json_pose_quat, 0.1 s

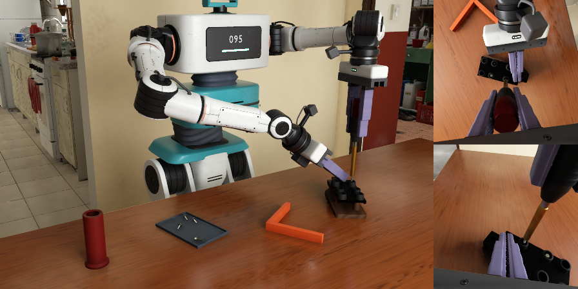R 482 107 62, 20 76 -62, 97 -26 1, 2. L 519 102 198, 0 0 -100, -97 26 0, 32. Base. Camera 1189 -802 480, -78 55 -29, 58 82 0
{"right": {"position": [0.482, 0.107, 0.062], "rotation": [0.263, -0.713, -0.550, -0.347], "gripper": 0.002}, "left": {"position": [0.519, 0.102, 0.198], "rotation": [0.002, 0.609, -0.793, 0.000], "gripper": 0.032}, "base": [0.000, 0.000, 0.000]}

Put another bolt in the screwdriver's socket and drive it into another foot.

{"right": {"position": [0.481, 0.105, 0.053], "rotation": [0.259, -0.717, -0.551, -0.338], "gripper": 0.006}, "left": {"position": [0.519, 0.103, 0.195], "rotation": [0.003, 0.609, -0.793, -0.001], "gripper": 0.022}}
